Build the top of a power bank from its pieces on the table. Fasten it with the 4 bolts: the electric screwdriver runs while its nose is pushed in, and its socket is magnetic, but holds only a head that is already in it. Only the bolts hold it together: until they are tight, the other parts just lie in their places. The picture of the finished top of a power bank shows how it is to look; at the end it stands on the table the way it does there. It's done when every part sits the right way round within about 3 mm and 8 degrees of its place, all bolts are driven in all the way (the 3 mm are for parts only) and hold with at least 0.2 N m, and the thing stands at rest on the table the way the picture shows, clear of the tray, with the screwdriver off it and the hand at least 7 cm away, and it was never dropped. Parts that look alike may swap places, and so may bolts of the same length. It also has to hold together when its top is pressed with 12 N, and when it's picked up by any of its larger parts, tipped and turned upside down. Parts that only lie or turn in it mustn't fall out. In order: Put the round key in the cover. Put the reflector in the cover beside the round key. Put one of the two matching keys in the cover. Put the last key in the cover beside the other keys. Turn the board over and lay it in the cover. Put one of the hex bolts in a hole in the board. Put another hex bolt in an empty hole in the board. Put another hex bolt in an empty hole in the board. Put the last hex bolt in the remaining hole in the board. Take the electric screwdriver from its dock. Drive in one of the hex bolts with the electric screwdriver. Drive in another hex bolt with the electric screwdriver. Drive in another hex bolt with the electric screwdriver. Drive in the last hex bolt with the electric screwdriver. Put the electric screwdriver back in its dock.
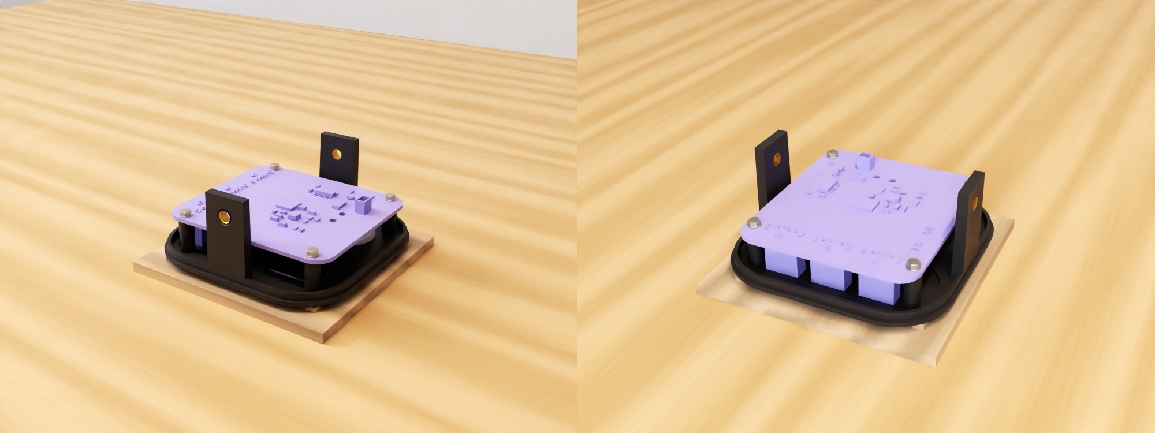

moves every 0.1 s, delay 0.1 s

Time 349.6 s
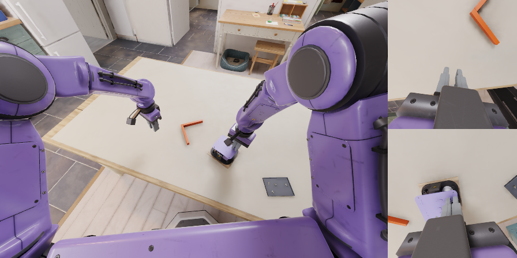C553 R550644332500600500575500434005e542517289 L455632353499600500576500435018e438524291

hold
hold
L500499500
hold
hold
hold
L500500500
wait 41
R501501499
R501503499501499500500
R501504499
R500504500
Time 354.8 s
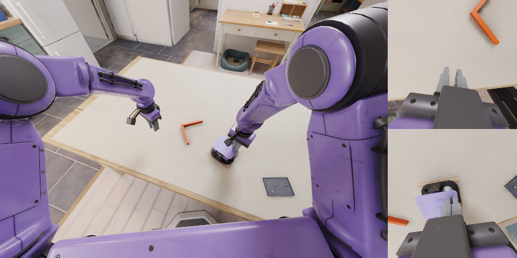C553 R550644332500600500575500434005e543517289 L455632353499600500576500435018e438524291

R500504500
R500504500
R500505500
R500504500
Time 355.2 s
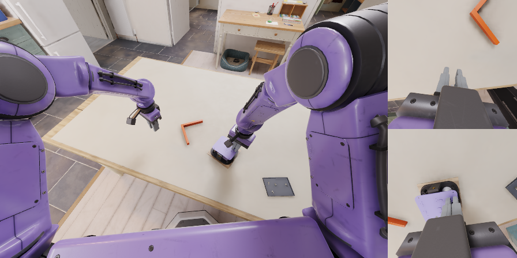C553 R550646332500600501576500435005e543518290 L455632353499600500576500435018e438524291

R500504500
R500504500
R500504499
R500504499
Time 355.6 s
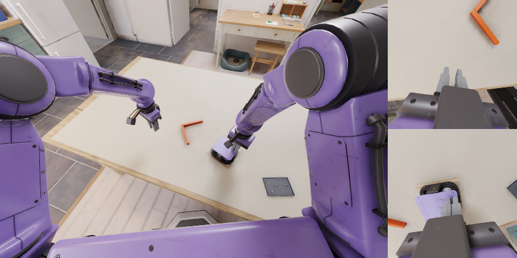C553 R550647332500600501576500435005e543519291 L455632353499600500576500435018e438524291

R500504500
R500505500
R500504500
R500504500
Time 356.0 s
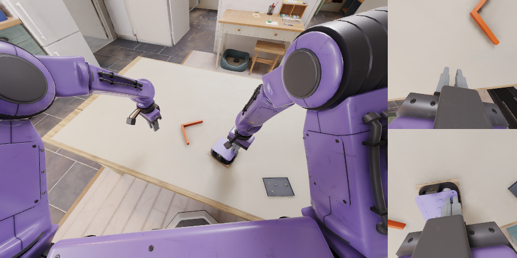C553 R550649332500600501576500435005e543520292 L455632353499600500576500435018e438524291

R500504500
hold
R500503500
hold
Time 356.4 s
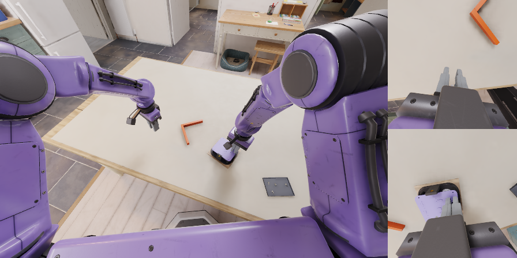C553 R550650332500600501576500435005e543521293 L455632353499600500576500435018e438524291

hold
hold
R500501500
R500501499
hold
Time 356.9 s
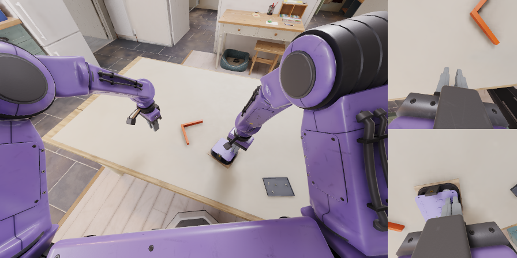C553 R550650332500600501576500435005e543521293 L455632353499600500576500435018e438524291

hold
R500500500
R500500500
R499501500
R500501500
hold
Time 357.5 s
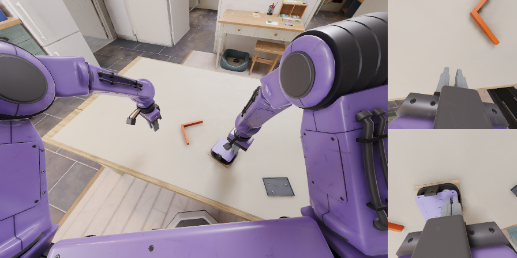C553 R550651332500600501576500435005e543521293 L455632353499600500576500435018e438524291

hold
R500501500
hold
hold
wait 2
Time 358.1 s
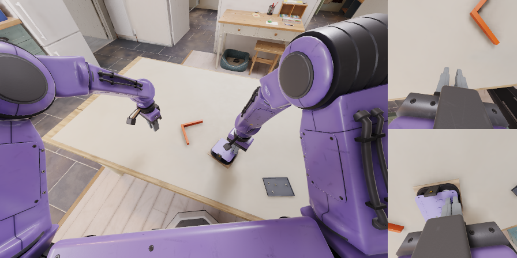C553 R550651332500600501576500435005e544521294 L455632353499600500576500435018e438524291

R500501500
hold
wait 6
Re515498503
hold
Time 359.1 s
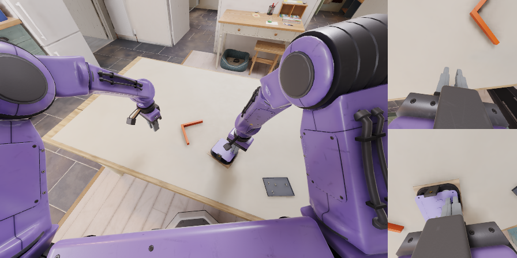C553 R550651332500600501576501435005e544521294 L455632353499600500576500435018e438524291

hold
hold
hold
hold
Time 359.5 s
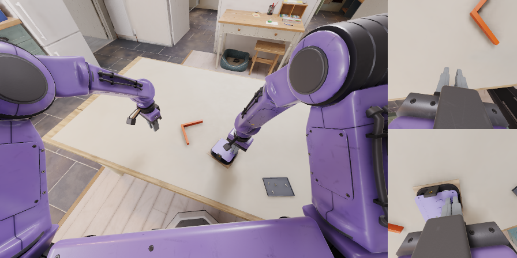C553 R550651332500600501576500435005e547521295 L455632353499600500576500435018e437524291

hold
hold
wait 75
R500500500500500500514
R500500500500500500511
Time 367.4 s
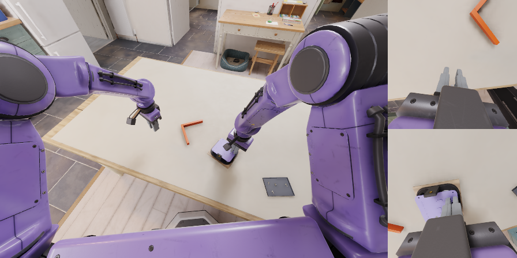C553 R550651332500600501576500435005e548521295 L455632353499600500576500435018e438524291

hold
hold
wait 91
R500495499
R500487499
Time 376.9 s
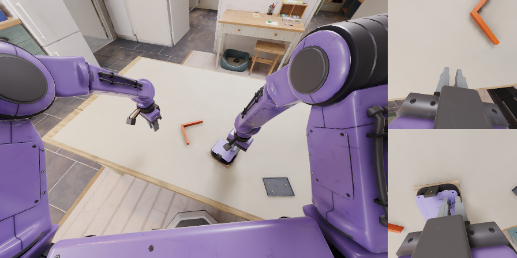C553 R550651332500600501576500435016e548521295 L455632353499600500576500435018e438524291

R500475499
R500463500
R500459501
R499461501
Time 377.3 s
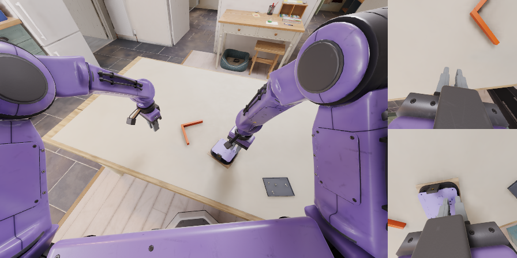C553 R550646331500600501576501435016e547518291 L455632353499600500576500435018e438524291

R499472500
hold
R500493500
hold
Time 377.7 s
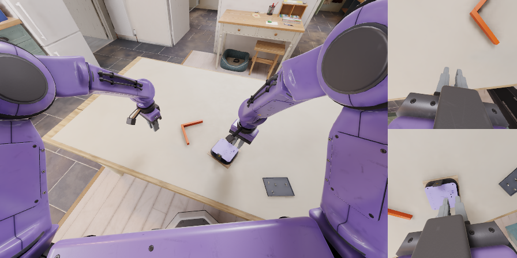C553 R550636332500600501576501435016e547512284 L455632353499600500576500435018e438524291

hold
hold
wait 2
B500500499
R502500499500501500500 L503500501500501500500 B500500493
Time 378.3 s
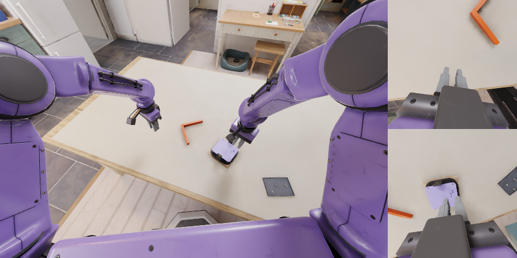C553 R550636332500600501576500435016e547512284 L455632353499600500576500435018e438524291

R507500497500502500500 L508500503500502500500 B500500482
R514500494500504500500 L517500506500504500500 B500500469
R522500490500505501500 L527500508500505500500 B500500457
R527500488500506501500 L533499509500507500500 B500500447
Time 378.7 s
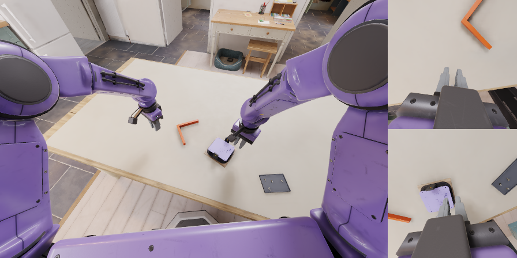C553 R553635331500600501574500433016e549511283 L458632354500600500574500433018e440525292

R528500486500507501500 L535499509500507500500 B500500438
R526500486500507500500 L533500508500507500500 B500500430
R523500486500507500500 L530500508500506500500 B500500423
R521500488500506500500 L526500506500506500500 B500500418
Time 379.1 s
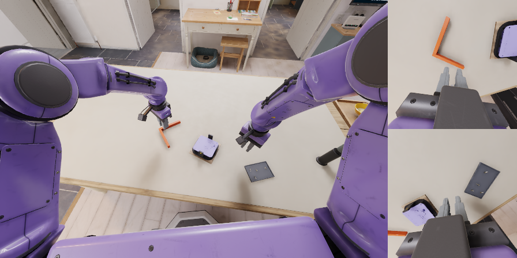C553 R561636326500600501569501428016e553510282 L468632357500600500569500428018e444528294

R518500489500505500500 L523500505 B500500415
R514500492500504500500 L519499504501504500500 B500500413
R510500493 L514500502 B500500412
B500500414
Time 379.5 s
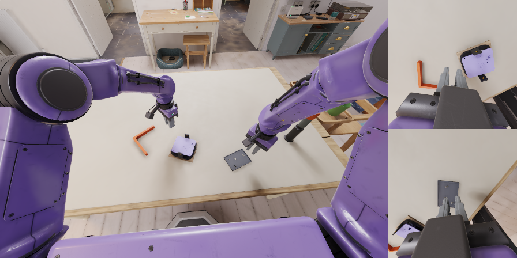C553 R565636324499600501566501425016e553509283 L473632358499600500566500425018e444530293

R502499498 L502500500 B500500418
R497499501500499499500 L496500499 B500500424
R492499504500498499500 L490500498500498500500 B500500430
R488499507500497499500 L485499497500497500500 B500500439
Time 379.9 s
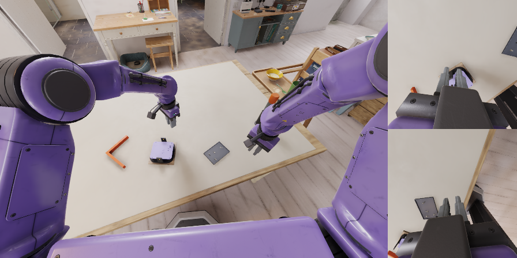C553 R565636324500600501566501425016e555509281 L474633358499600500565501424018e447530295

R484500509500496500500 L480499496500496500500 B500500448
R481500511500495500500 L475500494500495500500 B500500459
R477500512500494500500 L471500493500494500500 B500500470
R474500513500493500500 L467500492500493500500 B500500482
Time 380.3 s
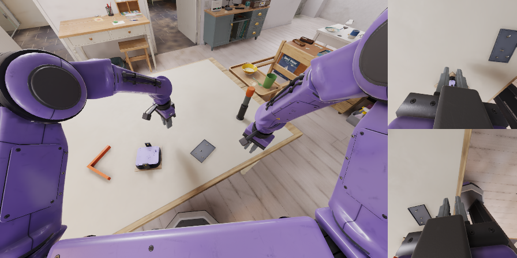C553 R561636326500600501568501427016e553509282 L469632357499600500568501427018e444529294

R472499513500493500500 L465500490500493500500
R472499513500493500500 L465500489500493500500
R476500511500494500500 L470500490500494500500
R482500508 L479500492500495500500
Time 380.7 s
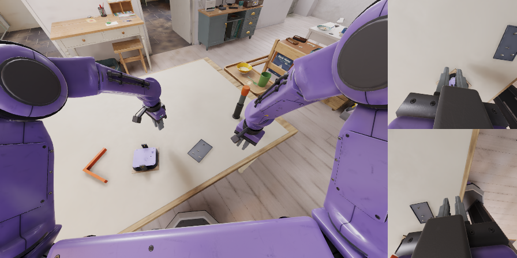C553 R553635331500600501574500433016e549511283 L458632354499600500574501433018e440525292

R489500504500497500500 L487500495
R495500502
hold
hold
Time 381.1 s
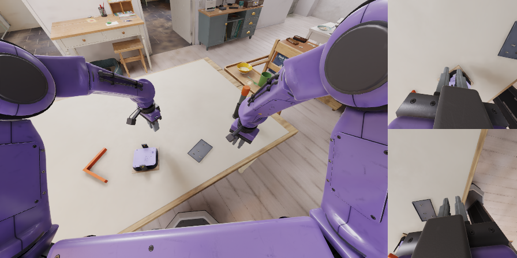C553 R550636332500600501576500435016e547512284 L455632353499600500576501435018e438524291

L500500500
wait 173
L504501498499503498500
L510503495498508496503
L521505489496515492500
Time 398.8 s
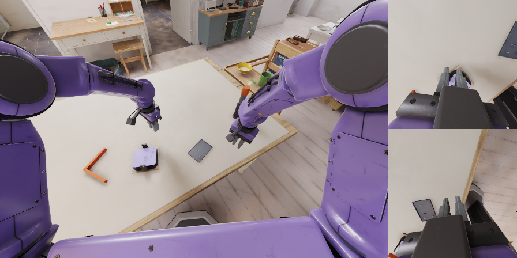C553 R550636332500600501576500435016e547512284 L455632353499600500575501434018e438524291

L533508484495523487494
L543509480495530483500
L551510477495535478500
L555509476497538476500
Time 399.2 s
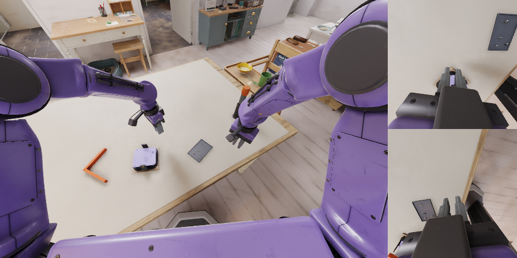C553 R550636332500600501576500435016e547512284 L464635348511599494557488419015e431528293

L557509476498539473497
L557510476501539472507
L557511475502538470500
L556510473505537469500
